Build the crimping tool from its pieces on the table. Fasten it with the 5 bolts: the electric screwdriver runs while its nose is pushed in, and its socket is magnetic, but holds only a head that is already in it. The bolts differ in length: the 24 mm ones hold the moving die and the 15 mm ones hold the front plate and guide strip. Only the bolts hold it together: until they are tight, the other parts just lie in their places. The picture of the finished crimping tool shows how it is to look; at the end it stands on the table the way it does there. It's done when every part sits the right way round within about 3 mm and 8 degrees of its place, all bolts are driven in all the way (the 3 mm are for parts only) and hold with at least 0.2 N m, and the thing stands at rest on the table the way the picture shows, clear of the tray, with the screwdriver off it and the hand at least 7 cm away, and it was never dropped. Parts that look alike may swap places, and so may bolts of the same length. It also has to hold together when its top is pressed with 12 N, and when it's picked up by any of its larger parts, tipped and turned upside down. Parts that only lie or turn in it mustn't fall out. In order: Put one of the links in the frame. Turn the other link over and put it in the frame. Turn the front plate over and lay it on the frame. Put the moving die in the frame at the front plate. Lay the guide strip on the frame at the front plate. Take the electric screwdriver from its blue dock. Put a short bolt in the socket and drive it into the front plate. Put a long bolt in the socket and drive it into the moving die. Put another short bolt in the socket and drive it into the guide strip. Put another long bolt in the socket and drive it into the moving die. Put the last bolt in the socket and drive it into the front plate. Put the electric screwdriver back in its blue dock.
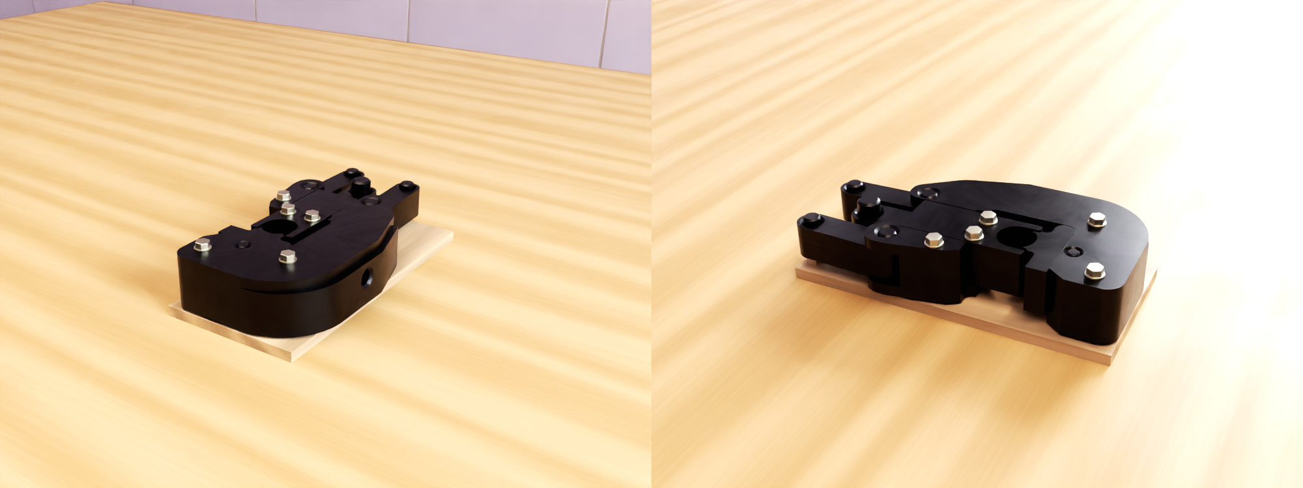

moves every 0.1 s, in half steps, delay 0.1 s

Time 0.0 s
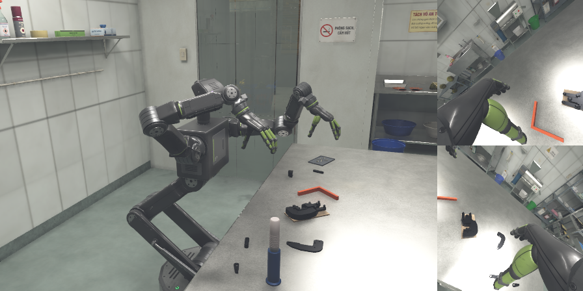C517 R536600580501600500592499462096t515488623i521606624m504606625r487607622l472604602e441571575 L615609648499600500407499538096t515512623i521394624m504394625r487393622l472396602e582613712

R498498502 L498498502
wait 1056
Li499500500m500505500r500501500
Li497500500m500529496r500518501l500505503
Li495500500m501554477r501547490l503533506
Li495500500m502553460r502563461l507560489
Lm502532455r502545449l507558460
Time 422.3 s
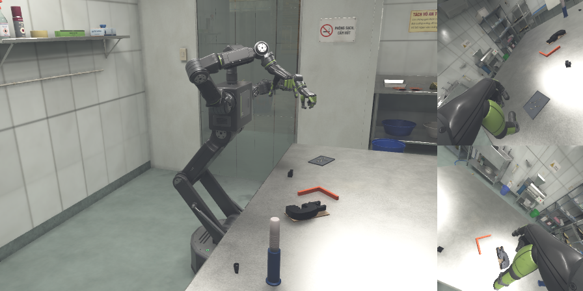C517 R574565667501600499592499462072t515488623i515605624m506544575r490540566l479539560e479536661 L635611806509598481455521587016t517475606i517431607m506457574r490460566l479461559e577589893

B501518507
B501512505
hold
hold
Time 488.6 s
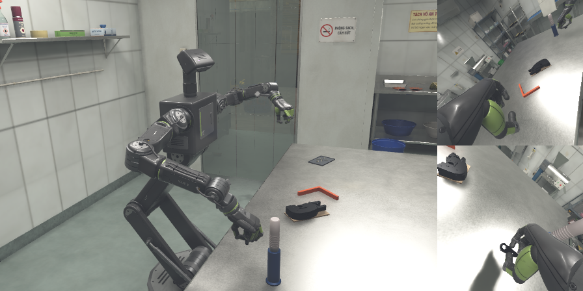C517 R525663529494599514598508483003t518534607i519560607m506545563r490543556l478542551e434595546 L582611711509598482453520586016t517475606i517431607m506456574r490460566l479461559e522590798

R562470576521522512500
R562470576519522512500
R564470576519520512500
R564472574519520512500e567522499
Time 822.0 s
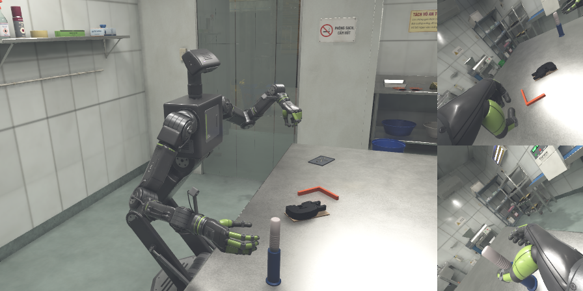C517 R522637494598511513513499401071t519505625i521592625m504590626r487590622l473590609e426647570 L589612696510598482452521585004t518467607i518439608m506457574r490460566l479461560e538618770

Rt555559477i504543481m500543493r498526496l495513494
Rt535577459i504537479m500550483r497540487l491524485
Rt499572455i503521485m500537482r497536483l489530478
Rt484546469i502509492m500517488r497527481l491524479
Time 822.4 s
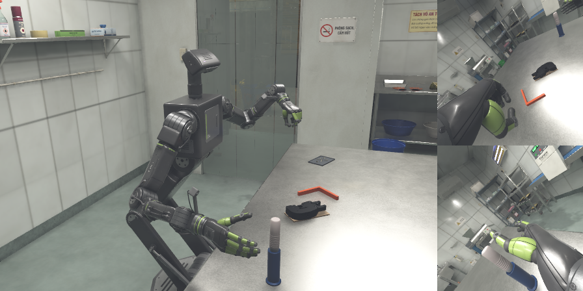C517 R522637494598511513513499401042t575582588i525636604m504642613r484630611l465611598e426647570 L589612696510598482452521585004t518467607i518439608m506457574r490460566l479461560e538618770

Rt482522486i501507492m500510490r498514488l495511488
Rt491506498m500507492r499507493
Rt495502501r500503497l499502497
Rt498501500l500503497
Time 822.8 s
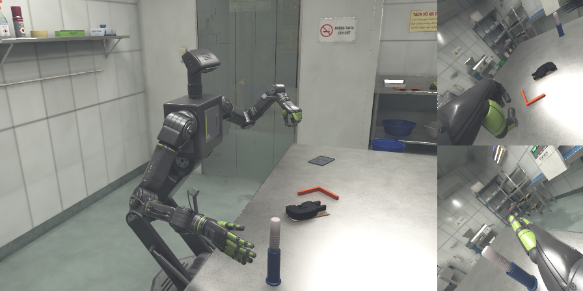C517 R522637494598511513513499401029t557603575i526643597m504653602r483644598l461620589e426647570 L589612696510598482452521585004t518467607i518439608m506457574r490460566l479461560e538618770

Rr500501499
Rl500502497
Rl499502497
Rl499501499
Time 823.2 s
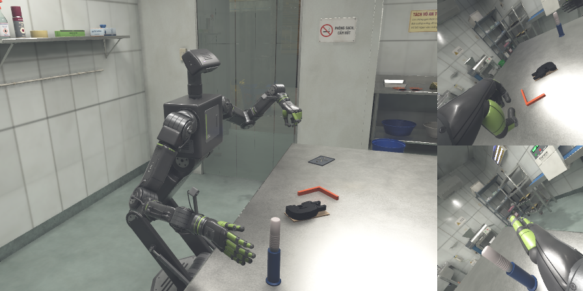C517 R522637494598511513513499401029t556604574i527643596m504653601r483645597l461623586e426647570 L589612696510598482452521585004t518467607i518439608m506457574r490460566l479461560e538618770

Rt501500500
Rl500499501
hold
R505498497500496498500t498501500
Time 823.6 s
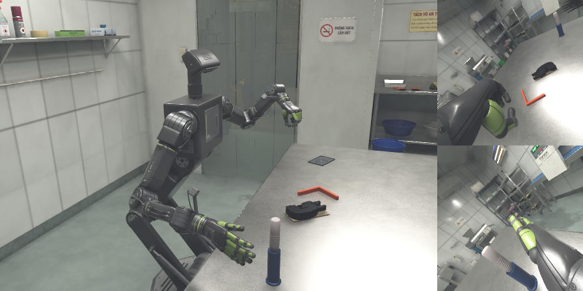C517 R522637494598511513513499401029t557604574i527643596m504653601r483645597l460623585e426647570 L589612696510598482452521585004t518467607i518439608m506457574r490460566l479461560e538618770

R516496490502492498500t499500500
R529494481503486495500
R539492475502480491500
R547492473502476491500
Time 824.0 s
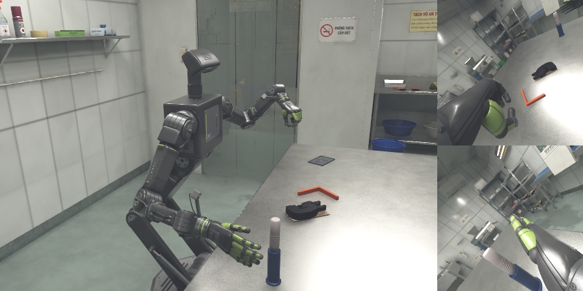C517 R528636491597507523523500403029t555604574i526643596m504653601r483645597l460623585e435648565 L589612696510598482452521585004t518467607i518439608m506457574r490460566l479461560e538618770

R548490475504478491500
R538490479502482491500
R527492484501486494500
R516494490502492498500
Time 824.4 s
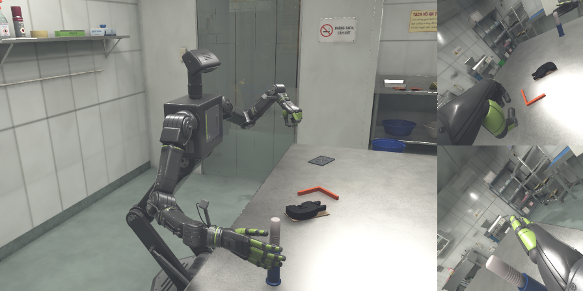C517 R537635486593501538538500407029t556604574i526643596m504653601r483645597l460623585e448645557 L589612696510598482452521585004t518467607i518439608m506457574r490460566l479461560e538618770

hold
R500498500500500500500
hold
hold
hold
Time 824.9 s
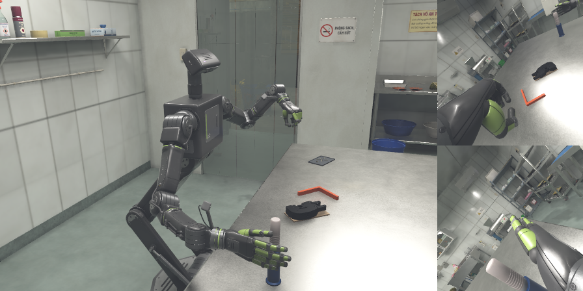C517 R538634486592500539539500408029t556604574i526643596m504653601r483645597l460623585e449644556 L589612696510598482452521585004t518467607i518439608m506457574r490460566l479461560e538618770

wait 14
R501498504
R509498514
R521498528
R534498542
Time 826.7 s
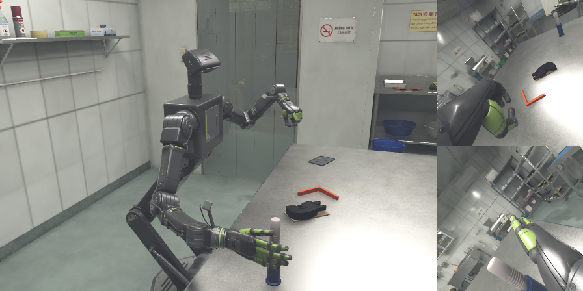C517 R539634488592500539539500408029t556604574i526643596m504653601r483645597l460623585e449645556 L589612696510598482452521585004t518467607i518439608m506457574r490460566l479461560e538618770

R541498548
R540498549
R534498544e494508512
R526496535
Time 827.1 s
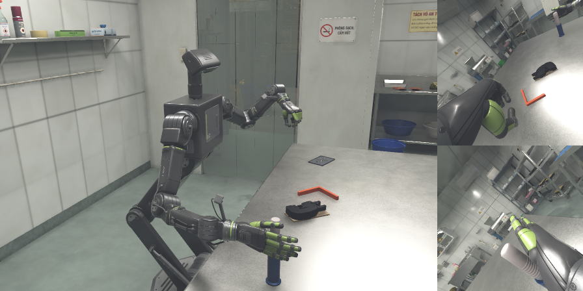C517 R548634499592500538538500408029t556604574i526643596m504653601r483645597l460623585e448649561 L589612696510598482452521585004t518467607i518439608m506457574r490460566l479461560e538618770

R520498526
R517500523
R514500517
R507498511t499500500
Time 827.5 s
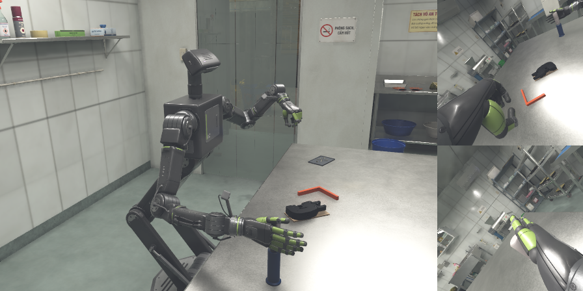C517 R552634503592500538538500408029t556604574i526643596m504653601r483645597l460623585e448649562 L589612696510598482452521585004t518467607i518439608m506457574r490460566l479461560e538618770

hold
Rt501500500
Rt502499500
hold
Rt499500500
Rt502500500i500496505m500499502
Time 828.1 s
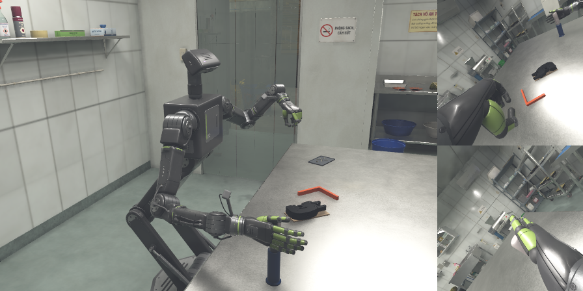C517 R552634504592500539539500408030t557603574i526643596m504653601r483645597l460623585e448649562 L589612696510598482452521585004t518467607i518439608m506457574r490460566l479461560e538618770

Rt502499502i499478515m500486511r500494506l501498502
Rt504496504i497457514m501461518r502474516l502487510
Rt502496505i497451505m501445510r503449514l505468513
Rt503497503i498461496m501452500r503446503l507454506
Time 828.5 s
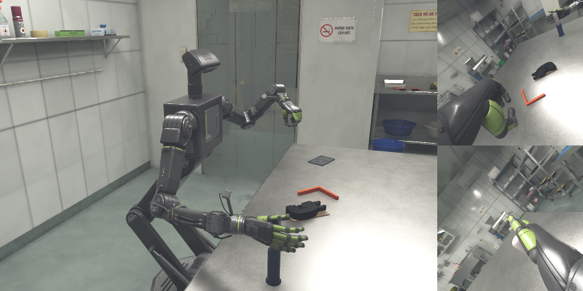C517 R552634504592500539539500408003t561600577i524610612m504627617r484628610l461615592e448649562 L589612696510598482452521585004t518467607i518439608m506457574r490460566l479461560e538618770

Rt502498502m500471495r502461493l505463498
R502502502i500491497r501482493l503480495
Rt501498501i500497497m500493497
Rt501498501l501496497
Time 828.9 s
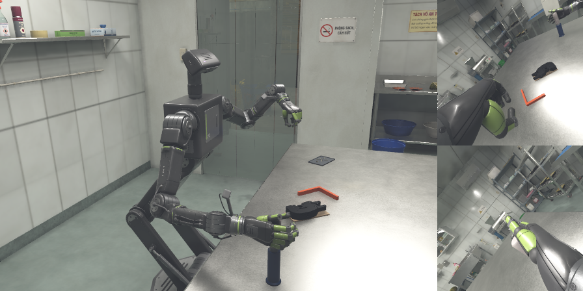C517 R552634504592500538538500408000t564597579i523581606m505586613r486579606l467571594e448649562 L589612696510598482452521585004t518467607i518439608m506457574r490460566l479461560e538618770

Rt501498501
Rt501499501i499487493m500485492r501486492l501487491
R505498505m500486492l501489493
R508498507t499500500i500487493m500487492r501487492l501490493
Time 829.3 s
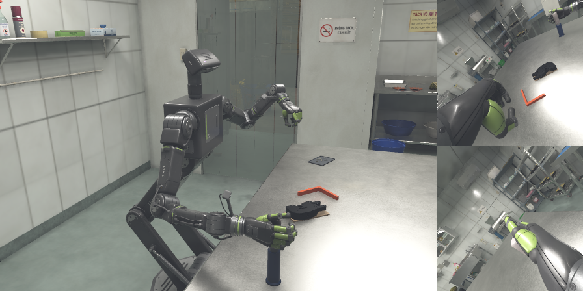C517 R552634504592500539539500408000t565595580i523574601m505576608r487571602l469563587e448649562 L589612696510598482452521585004t518467607i518439608m506457574r490460566l479461560e538618770

R508500507i500489491m500489490r501490490l501492492
R508500507i500491491m500490490r500491490l501500500
R508498507i500492490m500491489r500492489l500502502
R505498505i500494490m500493489r500493489
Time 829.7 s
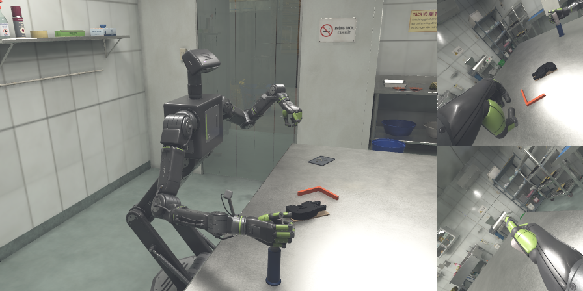C517 R554634504592499539539500408000t564595580i523559589m505561594r488556588l470557584e449650562 L589612696510598482452521585004t518467607i518439608m506457574r490460566l479461560e538618770

Ri500494490m500493489r500494489
Ri500500501m500493488r500498497
Rm500493488r500501502
Ri500500499m500500499r500500499l500498498
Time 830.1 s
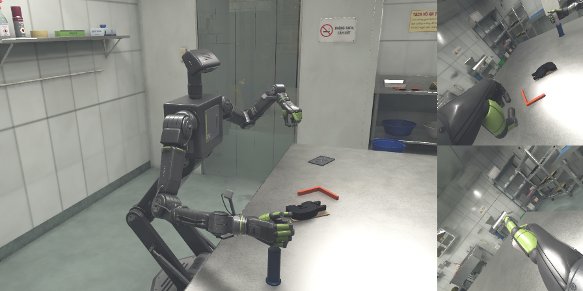C517 R554634505592499539539500408000t565595580i522556585m505554583r488552582l470559585e449650562 L589612696510598482452521585004t518467607i518439608m506457574r490460566l479461560e538618770

Ri500499499m500500499r500500499
Rm500499499
Ri500499499m500499499r500499499l500498498
hold
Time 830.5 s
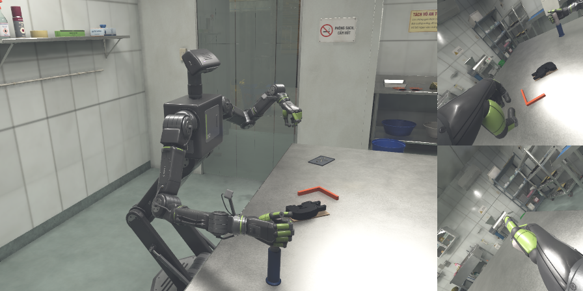C517 R554634505592499539539500408000t565595580i522556585m505553584r488552582l470556582e449650562 L589612696510598482452521585004t518467607i518439608m506457574r490460566l479461560e538618770

Ri500499498l500498498
hold
hold
hold
hold
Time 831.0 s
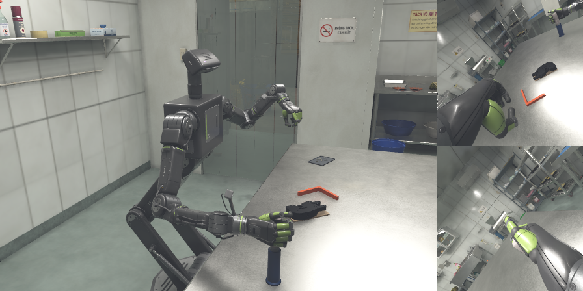C517 R554634505592499539539500408000t565595580i522555584m505553584r488552582l470555581e449650562 L589612696510598482452521585004t518467607i518439608m506457574r490460566l479461560e538618770

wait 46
R501494504
R501486504
R501476504
R501470504
R498460502
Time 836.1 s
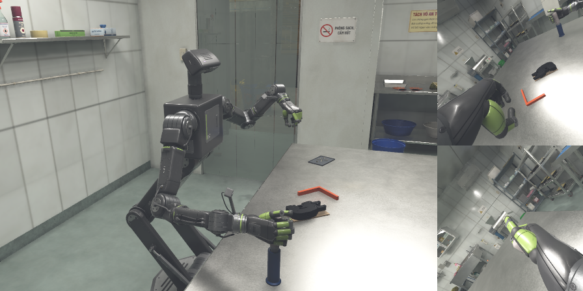C517 R554631505592499539539500408000t565595580i522555584m505553583r488552582l470555581e448648561 L589612696510598482452521585004t518467607i518439608m506457574r490460566l479461560e538618770

R496450501498500502500r500499499
R498444500
R500444500
R498442500
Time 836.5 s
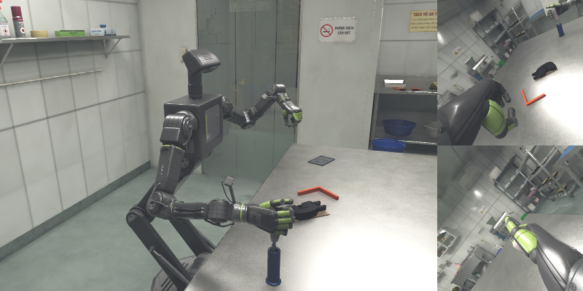C517 R555622505592500539539500408000t565595580i522555584m505553583r488551582l470555581e445644556 L589612696510598482452521585004t518467607i518439608m506457574r490460566l479461560e538618770

R496442501r500499498
R496442501
R496442501
R498446500
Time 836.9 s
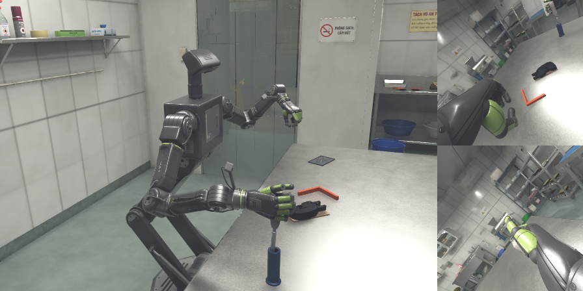C517 R554611505592500539539500408000t565595580i522555584m505553583r488551581l470555581e444640552 L589612696510598482452521585004t518467607i518439608m506457574r490460566l479461560e538618770

R498454500
R498470500498500502500
R498486500
hold
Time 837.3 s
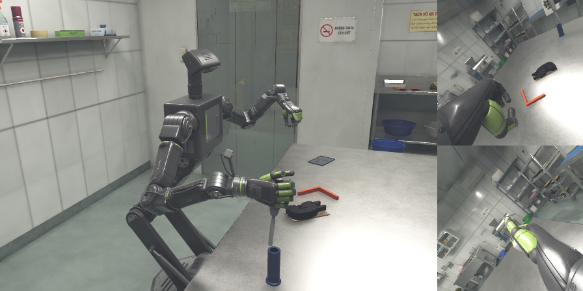C517 R554602505592500539539500408000t565595580i522555584m505553583r488550581l470555581e443635548 L589612696510598482452521585004t518467607i518439608m506457574r490460566l479461560e538618770

hold
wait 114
R498496502
R501486504500500500500 L506510507500498500500
R502470510 L517528513502494502500
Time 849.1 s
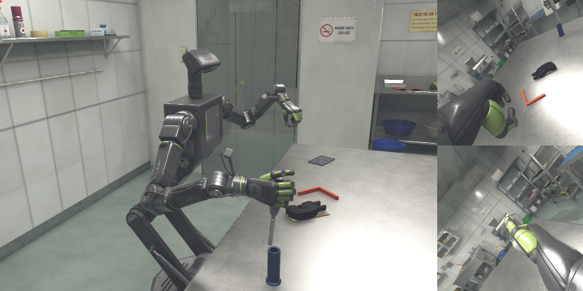C517 R554601505592500539539500408000t565595580i522555584m505553583r488550581l470555581e443635547 L590613696510598482452521585004t518467607i518439608m506457574r490460566l479461560e537618770

R510462525502496500500e499482486 L531550520503490503500
R520464543502492502500 L541570528505486505500
R530470561504490501500 L547584535507484505500
R538472578506488499500 L551588536507482505500
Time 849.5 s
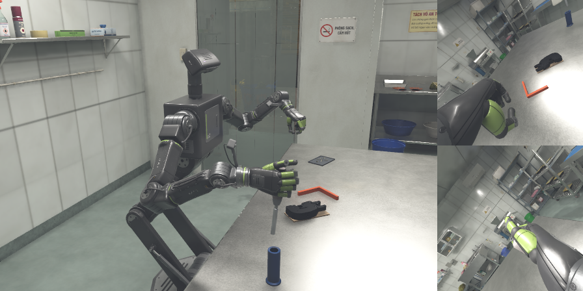C517 R558594513590499543543502410000t565595580i522555584m505553583r488550581l470555581e445632545 L598627701508599486443516581004t518467607i518439608m506457574r490460566l479461560e534623769

R546472586508486498500 L553588535507482505500
R550472587508486500500 L553588533507482503500
R550472587510486500500 L551588534507482503500
R548474588510484500500 L548590532507482505500
